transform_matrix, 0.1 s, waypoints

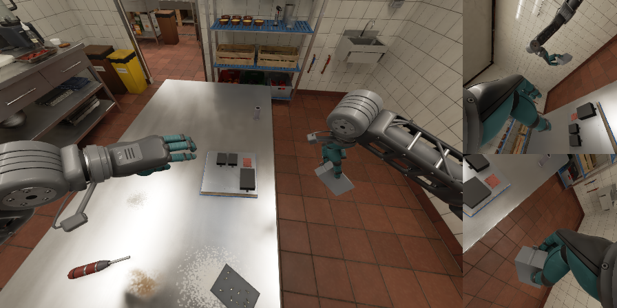R 488 -320 1072, -49 -31 -81, 87 -23 -44, 32, tips 15 22 124, 24 69 125, 6 69 125, -10 43 56. L 455 139 1168, 51 -22 -83, -23 90 -38, 64, tips 15 -16 127, 21 -91 128, 4 -98 126, -12 -101 122. Base. Head 0 52. Camera 235 0 1485, 61 0 -79, 0 -100 0
right matrix: 0.048 0.868 -0.494 0.488 0.925 -0.226 -0.306 -0.320 -0.377 -0.442 -0.814 1.072; gripper: 0.032; thumb: 0.015 0.022 0.124; index: 0.024 0.069 0.125; middle: 0.006 0.069 0.125; ring: -0.010 0.043 0.056
left matrix: -0.827 -0.234 0.511 0.455 -0.388 0.895 -0.219 0.139 -0.406 -0.379 -0.832 1.168; gripper: 0.064; thumb: 0.015 -0.016 0.127; index: 0.021 -0.091 0.128; middle: 0.004 -0.098 0.126; ring: -0.012 -0.101 0.122
base: 0.000 0.000 0.000
head: -0.001 0.915

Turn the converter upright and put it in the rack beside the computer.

right matrix: 0.129 0.801 -0.585 0.487 0.944 -0.279 -0.173 -0.268 -0.302 -0.530 -0.792 1.084; gripper: 0.018; thumb: 0.017 0.051 0.115; index: 0.022 0.054 0.121; middle: 0.005 0.054 0.119
left matrix: -0.855 -0.108 0.507 0.429 -0.256 0.938 -0.233 0.115 -0.451 -0.329 -0.830 1.185; gripper: 0.060; thumb: 0.015 -0.011 0.125; index: 0.021 -0.089 0.127; middle: 0.004 -0.091 0.125; ring: -0.012 -0.094 0.122
head: -0.005 0.914
